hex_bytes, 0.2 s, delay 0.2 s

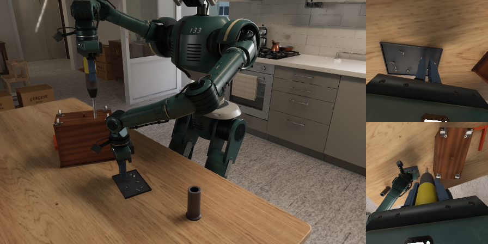R -315 210 925, -1 100 0, -53 0 84, 37. L -216 545 847, -1 100 7, -42 -7 90, 8. Base. Camera 577, 0 38 93, 100 -1 0

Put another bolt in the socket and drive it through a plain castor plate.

800800800800800800FDF8077F880580C80A812EB0800800800
